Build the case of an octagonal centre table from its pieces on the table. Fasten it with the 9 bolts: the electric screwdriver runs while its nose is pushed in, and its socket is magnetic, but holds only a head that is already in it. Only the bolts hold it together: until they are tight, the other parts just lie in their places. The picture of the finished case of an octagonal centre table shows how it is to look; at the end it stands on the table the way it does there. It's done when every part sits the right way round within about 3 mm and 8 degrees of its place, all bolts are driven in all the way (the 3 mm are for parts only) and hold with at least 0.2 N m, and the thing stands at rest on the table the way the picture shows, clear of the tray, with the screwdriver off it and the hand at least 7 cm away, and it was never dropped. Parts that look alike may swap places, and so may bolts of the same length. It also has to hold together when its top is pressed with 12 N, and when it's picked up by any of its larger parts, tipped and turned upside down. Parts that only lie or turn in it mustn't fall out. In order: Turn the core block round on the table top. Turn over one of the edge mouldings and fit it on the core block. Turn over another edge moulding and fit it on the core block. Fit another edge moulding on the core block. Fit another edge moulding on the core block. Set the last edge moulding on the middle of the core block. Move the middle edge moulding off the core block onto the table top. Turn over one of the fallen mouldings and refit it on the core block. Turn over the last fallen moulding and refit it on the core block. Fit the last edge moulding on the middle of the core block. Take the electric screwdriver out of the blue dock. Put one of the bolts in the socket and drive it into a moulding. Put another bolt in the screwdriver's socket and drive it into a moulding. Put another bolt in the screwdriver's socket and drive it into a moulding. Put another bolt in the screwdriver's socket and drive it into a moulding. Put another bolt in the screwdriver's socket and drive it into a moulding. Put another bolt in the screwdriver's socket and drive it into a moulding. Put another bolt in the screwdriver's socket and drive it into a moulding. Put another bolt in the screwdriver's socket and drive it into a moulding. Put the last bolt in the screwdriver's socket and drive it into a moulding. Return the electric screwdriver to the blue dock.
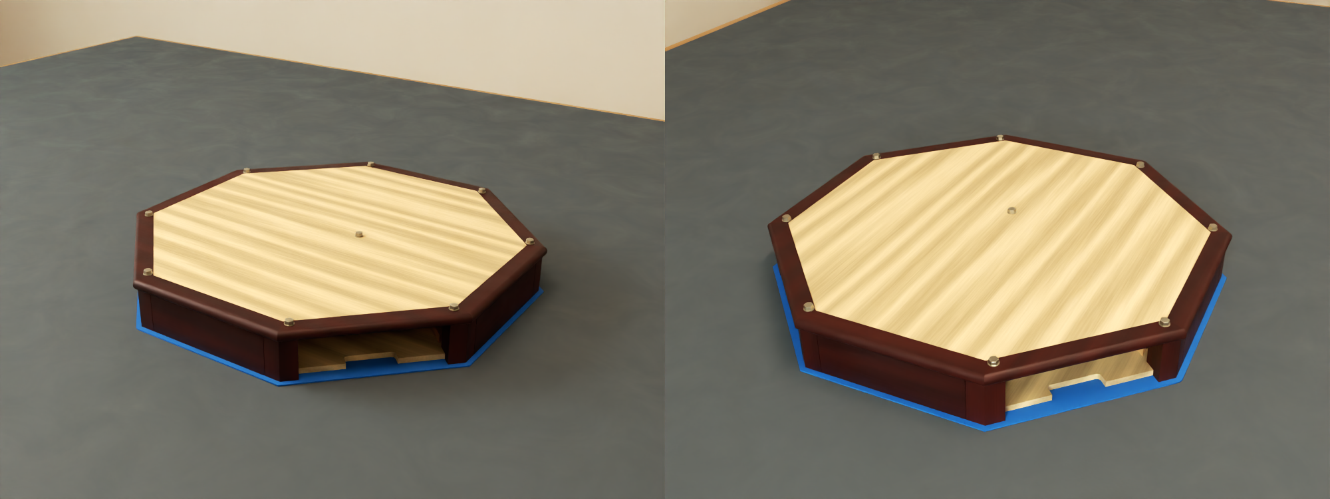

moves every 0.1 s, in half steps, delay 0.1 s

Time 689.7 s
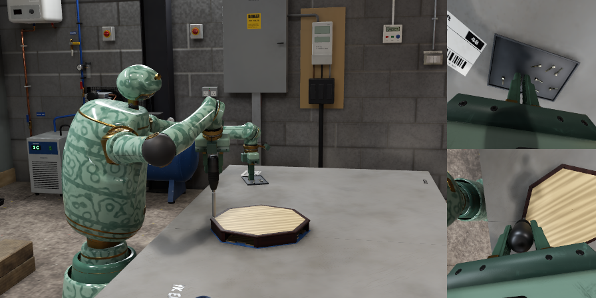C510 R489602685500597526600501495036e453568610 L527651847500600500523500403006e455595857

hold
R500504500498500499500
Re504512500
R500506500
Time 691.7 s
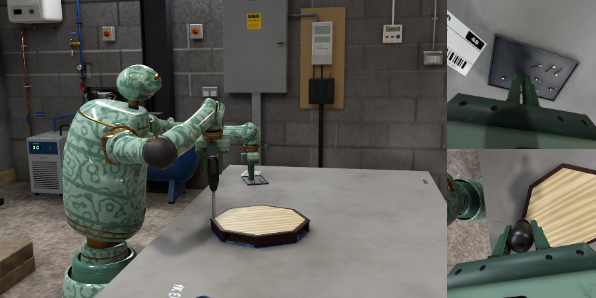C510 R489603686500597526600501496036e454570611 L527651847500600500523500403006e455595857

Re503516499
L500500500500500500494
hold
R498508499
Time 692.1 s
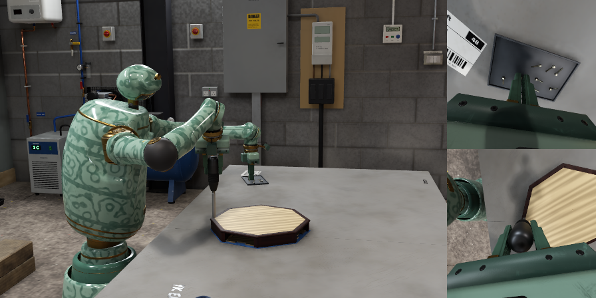C510 R489603686500597526600501496036e455571611 L527651847500600500524500403001e455595857

L498498499
L498494499
L500484500
L503472499
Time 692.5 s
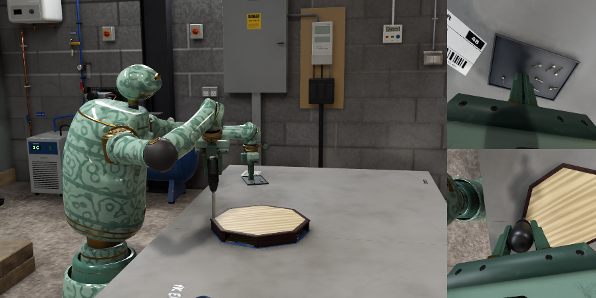C510 R488603686501597526600501496036e454572611 L527650847500600500523500403001e455594858

R501508498 L501462498
L500458500
L500464500
L500476500
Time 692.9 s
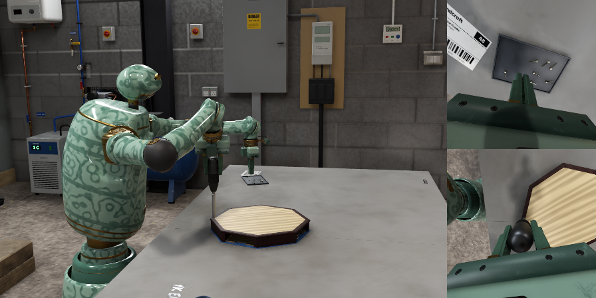C510 R488604686500597526600501496036e454572611 L527642847500600500524500403001e456591858

L500488500
R500508500
L500500500
hold
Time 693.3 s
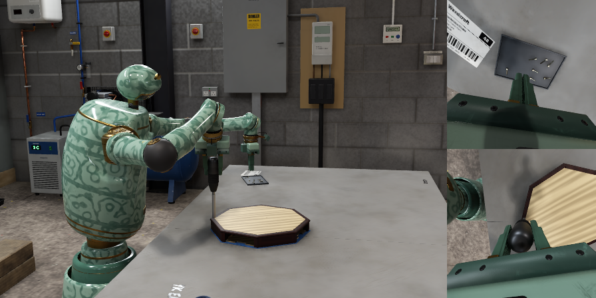C510 R488604686500597526600501496036e454572611 L527640847500600500524500403001e456590858

hold
hold
hold
hold
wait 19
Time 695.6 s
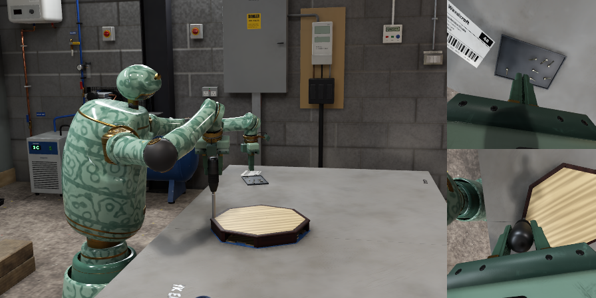C510 R488604686500597526600501496036e454572611 L527640847500600500523500403001e456590858

hold
hold
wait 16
R500504500
R501496498
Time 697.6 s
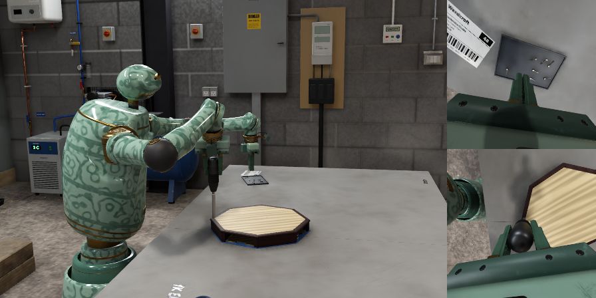C510 R488604686500597526600501496036e455572611 L527640847500600500523500403001e456590858

R501486498
R502472501
R503454511501502498500
R506452526505502498500
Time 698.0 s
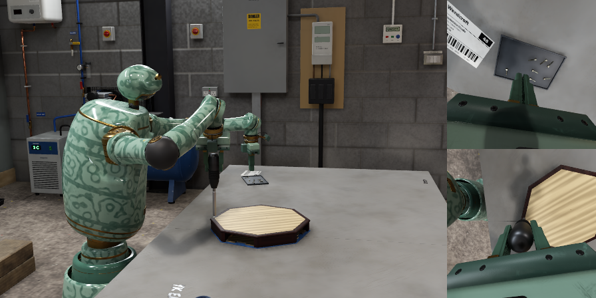C510 R489598686501597526600501495036e456569612 L527640846500600500523500403001e456590858

R512466545510504499500
R518482564514506499500
R520500584518508501500
R523512597521510500500
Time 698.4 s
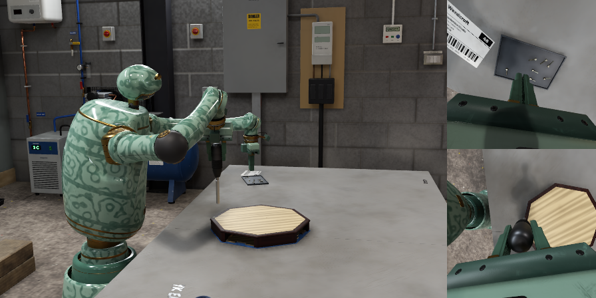C510 R493594700502594535600501491036e464568619 L527640847500600500523500403001e456590858

R524516599523510499500
R524516599523510499500
R524516597522510498500
R524516597522508498500
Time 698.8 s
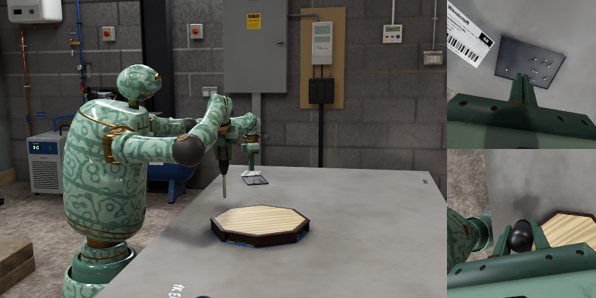C510 R499598722506587549599503484036e475573629 L527640847500600500523500403001e456590858

R524514599522508498500
R524516597522508498500
R524516597522508498500
R524514597522508496500
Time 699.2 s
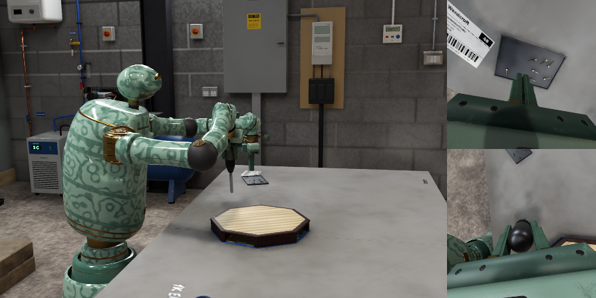C510 R504602743510579561598505479036e483581643 L527640847500600500523500403001e456590858

R525514596522506496500
R525514596522506496500
R526514598522506496500
R525514600521506495500 L498500499497496501500
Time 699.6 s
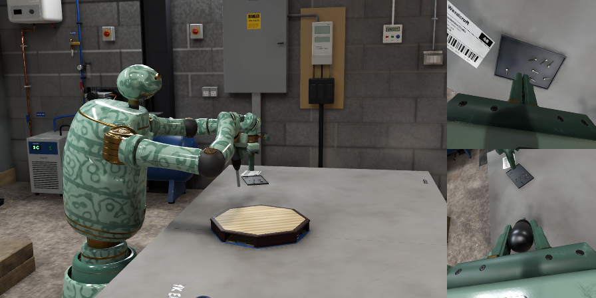C510 R510606765514568572597506475036e487589658 L527640847500600500523500403001e456590858

R526514598521506495500 L499500502496488503500
R525514596522504494500 L501504507492474507500
R524514595522504494500 L501508510483456511500
R521514596523504495500 L505512512476440514500
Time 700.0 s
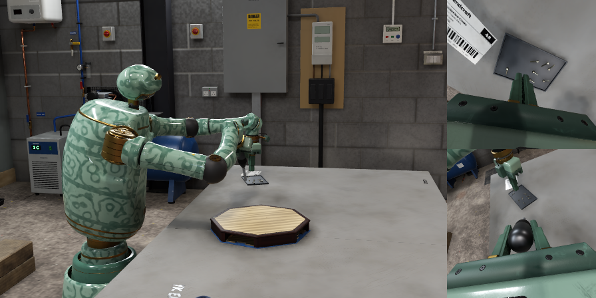C510 R517610789519554582596507473036e488598675 L528641848494599489548493413001e458590857

R522512594522502494500 L508514515472428514500
R524512590522502494500 L510514515466420513500
R520512584519502494500 L514514517464418508500
R516508570516502495500 L515510515466422504500
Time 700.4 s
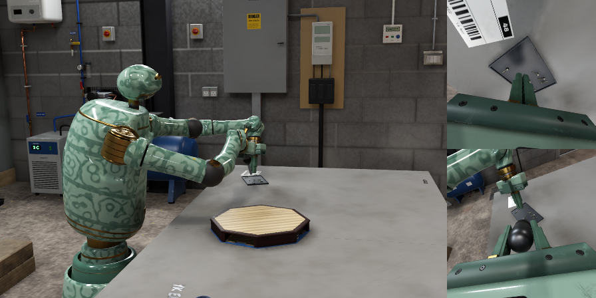C510 R522613807522542588596507473036e484605692 L530645851498593464586483452001e460591854

R511504547512500495500 L512504507471434503500
R505502525506500497500 L508498498478450499500
R502500508 L502490488488470498500
L497486485494486499500
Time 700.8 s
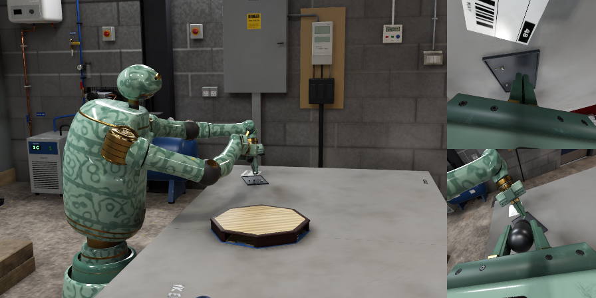C510 R523614814523537590596507473036e482605699 L532645851514586451597479491001e455593858

R498496499 L496488486496494500500
R498496499503500499500 L497490489
hold
hold
